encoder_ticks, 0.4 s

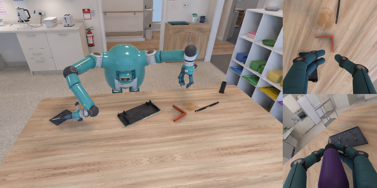R joints 119 55 -120 81 81 -113 -84, 507 -437 820, -31 -87 -38, -75 47 -46, 24, tips 0 -20 144, 12 22 146, -12 21 146. L joints 113 86 -56 86 -79 113 54, 522 379 1023, 0 0 -100, 91 41 0, 24, tips 0 21 145, 12 -20 147, -12 -20 147. Torso joints 361. Base. Camera 1442 -44 1586, -83 12 -55, 14 99 0
3402,2677,684,2968,2965,764,1096,24,0,-20,144,12,22,146,-12,21,146,3339,3028,1406,3028,1152,3330,2667,24,0,21,145,12,-20,147,-12,-20,147,361,0,0,2048

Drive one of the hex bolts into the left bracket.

3442,2641,647,2950,3010,771,1094,9,0,7,130,12,-1,137,-12,-1,137,3350,3028,1409,3025,1152,3339,2667,24,0,22,145,12,-20,146,-12,-21,147,356,0,0,2048
